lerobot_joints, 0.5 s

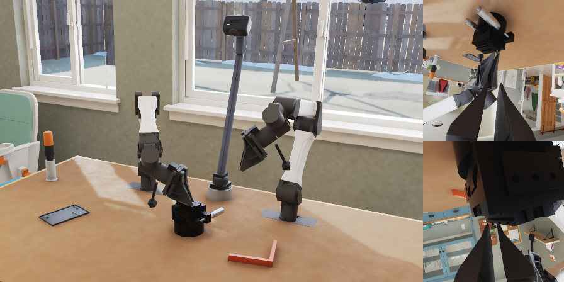R joints 34 11 111 15 34 -42, 335 35 116, -16 90 -41, -99 -17 1, 12. L joints 6 -35 112 67 48 -43, 248 187 235, 36 -71 -61, 90 45 0, 17. Camera 1555 667 728, -87 -40 -28, -42 91 2
{"right_j1.pos": 33.8, "right_j2.pos": 11.5, "right_j3.pos": 111.3, "right_j4.pos": 15.2, "right_j5.pos": 33.6, "right_j6.pos": -41.9, "right_grip.pos": 16, "left_j1.pos": 6.5, "left_j2.pos": -34.5, "left_j3.pos": 112.2, "left_j4.pos": 66.7, "left_j5.pos": 48.3, "left_j6.pos": -43.3, "left_grip.pos": 22}

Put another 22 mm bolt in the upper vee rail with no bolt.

{"right_j1.pos": 30.7, "right_j2.pos": 9.5, "right_j3.pos": 106.5, "right_j4.pos": 26.1, "right_j5.pos": 32.9, "right_j6.pos": -46.0, "right_grip.pos": 16, "left_j1.pos": 6.5, "left_j2.pos": -34.5, "left_j3.pos": 112.2, "left_j4.pos": 66.7, "left_j5.pos": 48.3, "left_j6.pos": -43.3, "left_grip.pos": 22}
